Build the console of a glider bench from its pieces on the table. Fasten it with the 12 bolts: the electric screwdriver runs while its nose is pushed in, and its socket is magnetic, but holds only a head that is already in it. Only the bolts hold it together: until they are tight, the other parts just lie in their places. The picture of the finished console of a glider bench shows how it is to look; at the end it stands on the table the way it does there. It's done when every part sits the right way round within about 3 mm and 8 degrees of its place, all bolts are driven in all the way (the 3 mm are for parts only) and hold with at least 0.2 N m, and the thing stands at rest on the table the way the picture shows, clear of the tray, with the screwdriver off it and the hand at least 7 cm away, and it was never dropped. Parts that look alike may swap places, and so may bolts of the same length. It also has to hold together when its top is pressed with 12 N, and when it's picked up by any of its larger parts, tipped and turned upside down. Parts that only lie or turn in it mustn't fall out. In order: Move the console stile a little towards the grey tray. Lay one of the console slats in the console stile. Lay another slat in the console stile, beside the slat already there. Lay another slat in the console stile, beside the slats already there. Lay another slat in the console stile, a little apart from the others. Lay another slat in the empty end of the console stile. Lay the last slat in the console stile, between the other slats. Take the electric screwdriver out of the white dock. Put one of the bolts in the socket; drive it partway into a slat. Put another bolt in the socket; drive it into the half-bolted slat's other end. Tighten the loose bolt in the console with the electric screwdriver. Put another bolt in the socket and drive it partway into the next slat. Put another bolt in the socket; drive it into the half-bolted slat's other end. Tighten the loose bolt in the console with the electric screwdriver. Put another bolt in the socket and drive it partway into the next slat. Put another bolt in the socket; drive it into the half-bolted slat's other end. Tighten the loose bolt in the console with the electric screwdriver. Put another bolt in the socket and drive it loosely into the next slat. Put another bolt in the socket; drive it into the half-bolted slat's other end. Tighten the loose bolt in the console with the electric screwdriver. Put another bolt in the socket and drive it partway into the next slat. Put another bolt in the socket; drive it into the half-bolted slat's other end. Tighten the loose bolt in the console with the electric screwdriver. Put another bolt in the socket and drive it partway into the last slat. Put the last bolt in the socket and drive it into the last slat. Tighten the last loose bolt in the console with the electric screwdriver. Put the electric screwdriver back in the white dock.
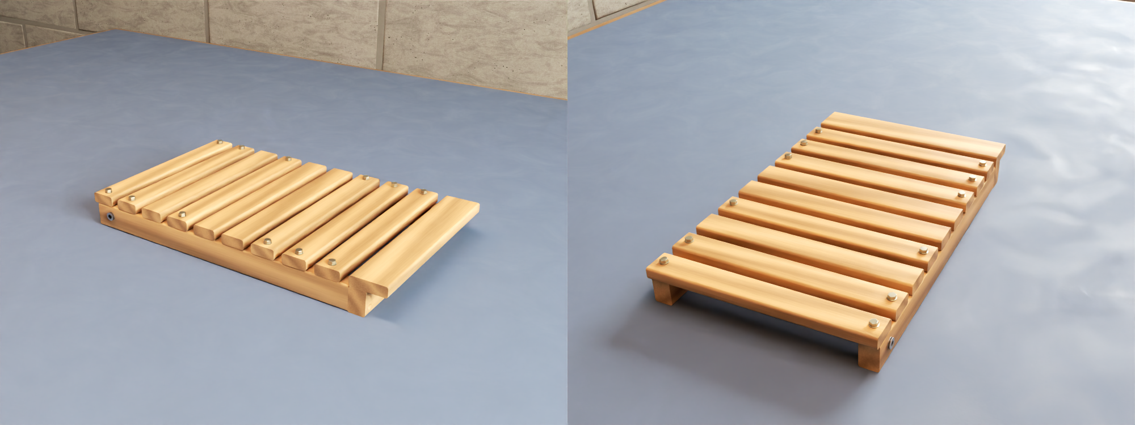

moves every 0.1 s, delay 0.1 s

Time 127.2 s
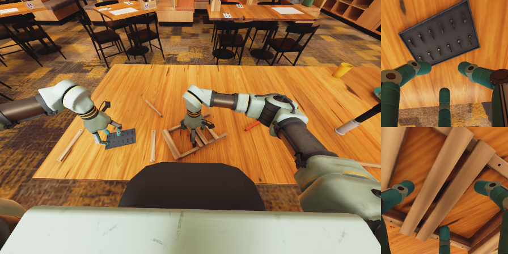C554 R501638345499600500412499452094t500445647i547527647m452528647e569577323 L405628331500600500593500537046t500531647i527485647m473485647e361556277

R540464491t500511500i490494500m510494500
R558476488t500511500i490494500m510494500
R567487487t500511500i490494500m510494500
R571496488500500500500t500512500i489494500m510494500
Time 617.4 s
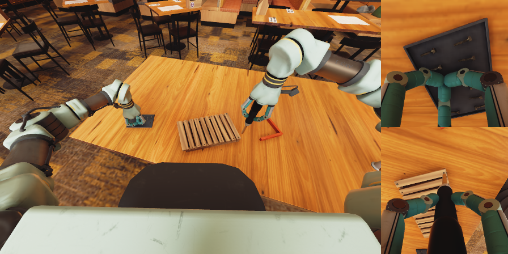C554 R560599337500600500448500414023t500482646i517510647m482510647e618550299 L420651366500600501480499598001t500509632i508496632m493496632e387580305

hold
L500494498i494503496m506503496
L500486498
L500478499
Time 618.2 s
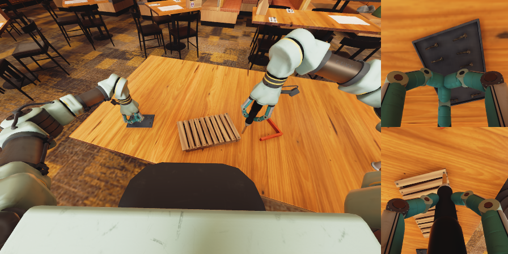C554 R560599337500600500448500414023t500482646i517510647m482510647e619550299 L420644366500600501480499598000t500507631i507497632m494497631e385576305

Lt500498499i495502496m503502498
Li495503496m504502498
hold
Lt500499499i497501497m502501499
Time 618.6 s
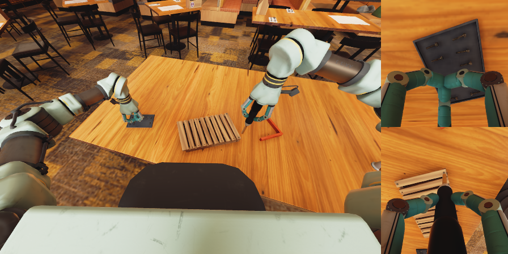C555 R560599337500600500448500415023t500482646i517510647m482510647e619550299 L420643366500600500480500598000t500507631i507497632m495497631e385576305

Lt500499500m501500500
Rm528486482
Li496502497
hold
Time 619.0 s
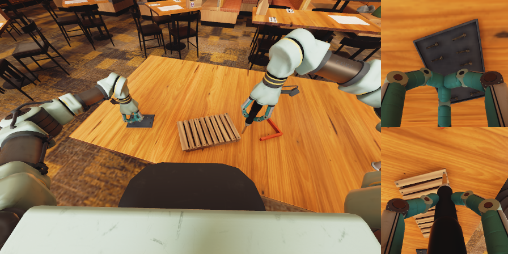C555 R560599337500600500448500414023t500482646i517510647m481510647e619550299 L420643366500600500480500598000t500507631i507496632m494497631e385576305

hold
hold
hold
hold
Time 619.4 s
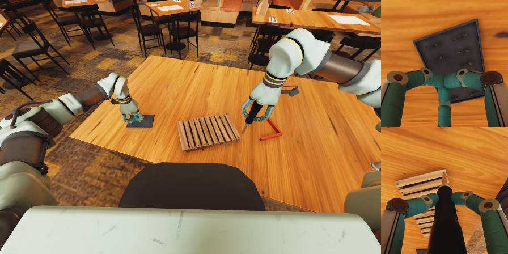C555 R560599337500600500448500414023t500482646i517510647m481510647e619550299 L420643366500600500480500598000t500507631i507496632m494497631e385576305

hold
hold
L504499494500503500500
L514501484500509500500i495502496
L526503473500517500500
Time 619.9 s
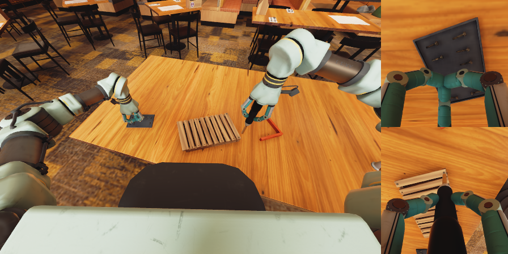C555 R560599337500600500448500414023t500482646i517510647m481510647e619550299 L423644363500600500485500599000t500507631i507496632m494497631e385576305

L538504462500524499500
L546503457500529499500
L549503456500531500500
L546504461500529500500
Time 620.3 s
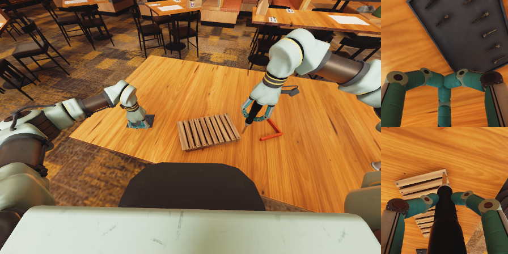C554 R560599337500600500448500415023t500482646i517510647m481510647e619550299 L438645350500600501518499598000t500507631i507496632m494497631e384577304

L535507469499522500500
L523508479499515499500
L513509486499509499500
L507510492500505499500
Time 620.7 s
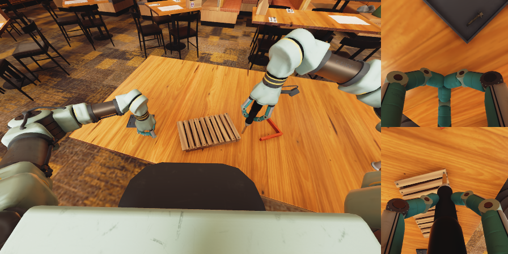C554 R560599337500600500448500415023t500482646i517510647m481510647e618550299 L446648343500600500535500594000t500507631i507496632m494497631e387579305

L503511496
L501511498500501500500i497501498m501500500
Lt500500499i499500500m501500500
Lt500501500i501499500m499499500
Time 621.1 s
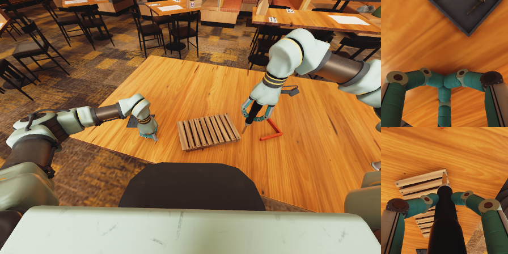C554 R560599337500600500448500414023t500482646i517510647m481510647e619550299 L446652343501600500536500593000t500507631i508496632m494497631e388582305

L500500499t500503500i502499500m497498500
Lt500504500i503498499m496498500
Lt500506501i505497500m495497501
Li504498500
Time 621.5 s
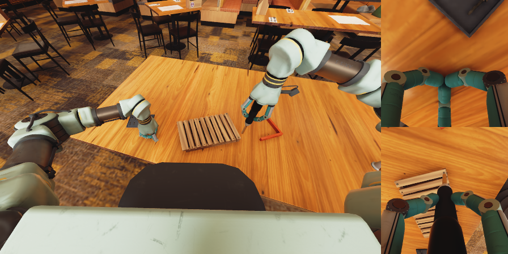C554 R560599337500600500448500414023t500482646i517510647m481510647e619550299 L446652343500600500536500593009t500512632i512494632m490494632e388582305

Lt500503501m497498501
Lm498499501
Lt500502501i500499501
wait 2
L499496499500501500500t500502500
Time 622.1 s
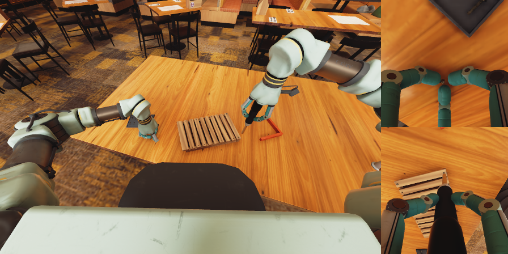C554 R560599337500600500448500415023t500482646i517510647m481510647e619550299 L446652343501600500536500593013t500515633i513493633m488493633e388582305

L498488498500504500500
L497483497500512500500t500501500
L497482494500528500500t500499500
L497486492500543500500
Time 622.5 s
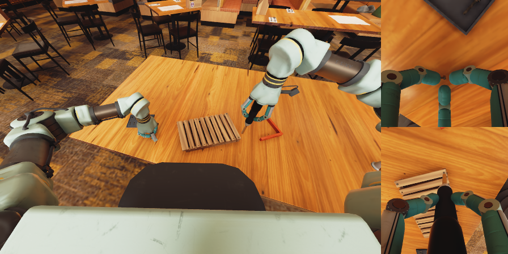C554 R560599337500600500448500415023t500482646i517510647m481510647e619550299 L446648342500600500548500588014t500516633i513492633m488493633e386578305

L497489492500553500500
L497491492500556500500
L497491492500557500500
L497492493500551500500
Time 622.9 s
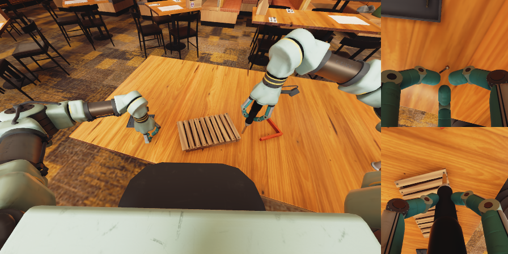C554 R560599337500600500448500414023t500482646i517510647m481510647e619550299 L445645340500600500593500536014t500515633i513492633m488493633e385572306

L498494495500534500500
L499496497
Ri472487481
hold
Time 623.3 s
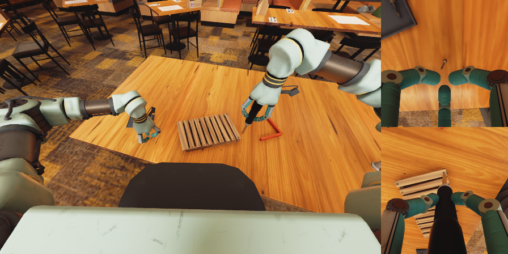C554 R560599337500600500448500415023t500482646i517510647m481510647e619550299 L444644339500600500599500515014t500515633i513492633m488493633e384569307

hold
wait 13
L499500499500504500500
L497506500500517499500
L495511501500528499500
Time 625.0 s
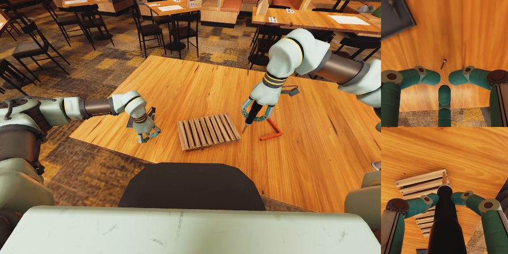C554 R560599337500600500448500415023t500482646i517510647m481510647e619550299 L444645339500600499600500505014t500515633i513492633m488493633e384569306

L494515501500530499500
L495516501501524500500
L498514500501514500500
L500511499
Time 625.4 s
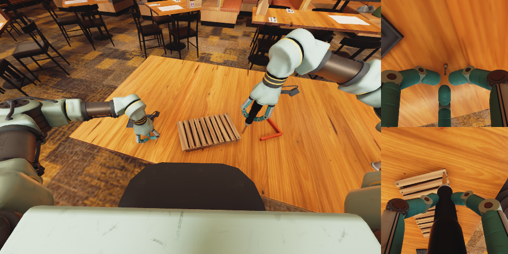C554 R560599337500600500448500415023t500482646i517510647m481510647e619550299 L443650340500600500598500480014t500515633i513492633m488493633e384570306

L501508499
L501507498
hold
Lt500495500i496503500m504502500
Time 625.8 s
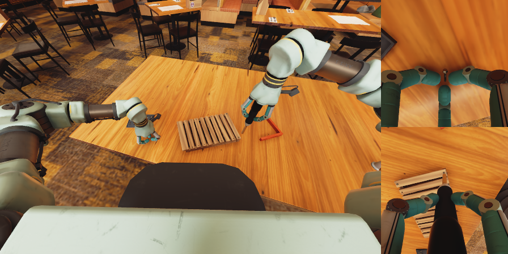C554 R560599337500600500448500414023t500482646i517510647m481510647e619550299 L443652340500600500598500479013t500515632i513492632m488493632e385571307

Rm528487482
Li496503500
Lt500496500i496503500m504502500
Lt500496500i496502500m504502500
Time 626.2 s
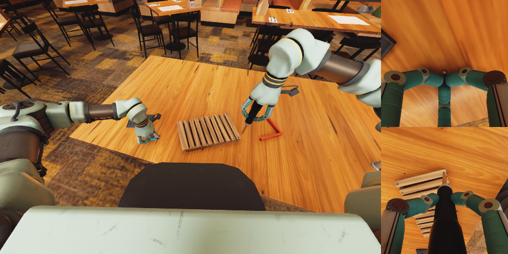C554 R560599337500600500448500414023t500482646i517510647m481510647e618550299 L443652340500600500598500479002t500509632i508495632m492495632e385571307

Lt500496500i496502500m504502500
Li496502500m504502500
Lt500500499i499501499m501501499
Lt500498498i496503497m504503497
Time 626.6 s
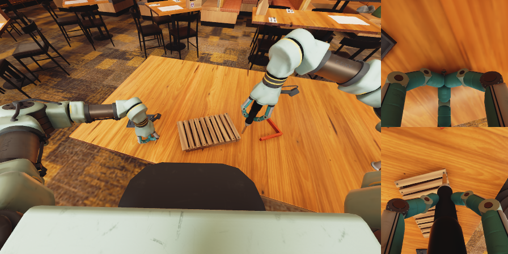C554 R560599337500600500448500414023t500482646i517510647m481510647e618550299 L443652340500600500598500479000t500508632i507496633m493496633e385571307

Lt500497497i496503496m504503496
L500499498
L499490498t500497498m504502497
L499480498
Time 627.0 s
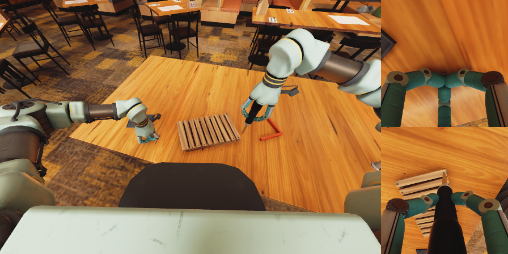C554 R560599337500600500448500414023t500482646i517510647m481510647e619550299 L443652340500600500598500479000t500508632i507496632m493496632e385571306

L498473498
L499473498
L499482498
hold
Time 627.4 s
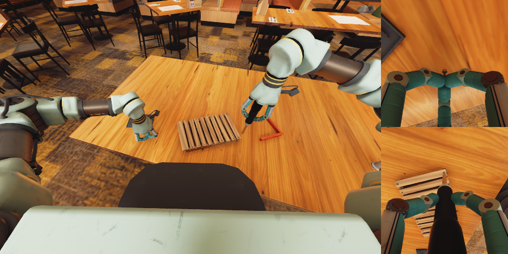C554 R560599337500600500448500415023t500482646i517510647m481510647e619550299 L443644339500600500598500479000t500508632i507496632m493496632e383566306

hold
L500498499
hold
hold
Li495502497
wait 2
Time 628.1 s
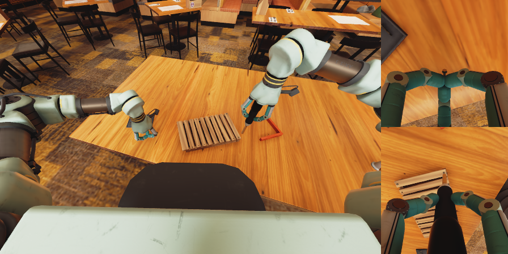C554 R560599337500600500448500414023t500482646i517510647m481510647e619550299 L443643339500600500598500479000t500508632i507496632m493496632e383566306

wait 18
R499490499 L501491499
R499474498 L502477499
R499456499 L505464499504503494500
R498442499 L509458500512508484500
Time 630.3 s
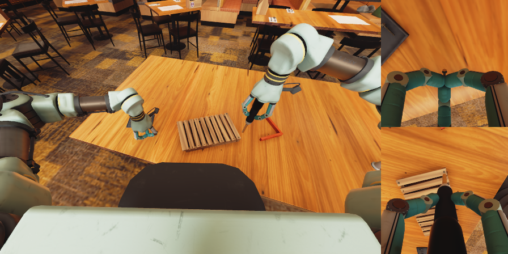C555 R560593337500600500448500415023t500482646i517510647m481510647e618546299 L443638339502600501598499478000t500508632i507496632m493496632e382563306

R491437499500502500500t500518490 L513459501521513474500
R477437500500504500500 L518460503528517467500
R461447502500506500500 L521462504530518463500
R448462505500509500500 L522463505529517462500
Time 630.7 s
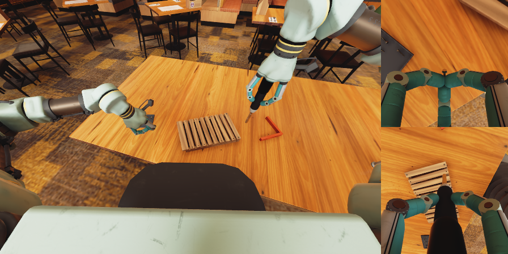C554 R554573338499600500445500416023t500482646i517510647m481510647e612534303 L450625341536590524588476458000t500508632i507496632m493496632e369564291

R442475507500510501500 L521466505525516462500
R441483507500511501500 L519470504521514463500
R444486507500510501500 L518474504518512465500e491526472
R446488505500509501500 L516477504516510467500e498537478
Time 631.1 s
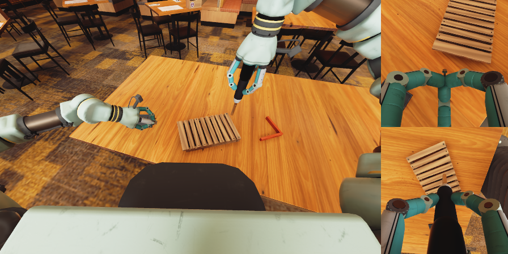C554 R533566341499600500435499424023t500482646i517510647m481510647e597529313 L459612343576555533561456434000t500508632i507496632m493496632e362569277

R449488504500509501500 L515480504515509468500
R447487503500509501500 L517481505514509469500e514559487
R442487503501510501500 L521482507513509470500
R437487503501510501500 L525485508511507475500
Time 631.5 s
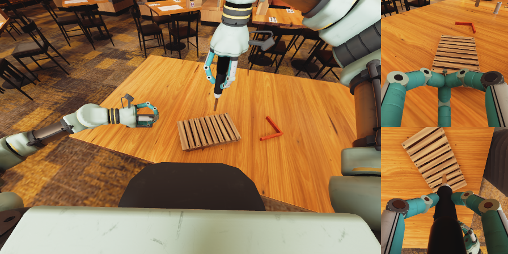C554 R514562342498600500427499432023t500482646i517510647m481510647e580526319 L466605345593521530536450421000t500508632i507496632m493496632e365585272

R434486504501511501500 L527491509507504484500
R434485504500511501500 L525495508504502492500m504503497
R435484505500511501500 L517498505t500496498i494503497m505503497
R436485504501511501500 L509499501i494503496m506504496
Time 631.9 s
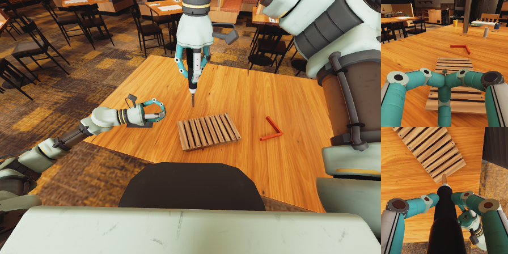C555 R492558344498600500419498442023t500482646i517510647m481510647e559522322 L473603347596510528529450418000t500508632i507496632m493496632e372596275

R438486503501511501500 Lm505503496
R445488502501509501500 Li495502497m504503497
R460491502501507501500
R476497501
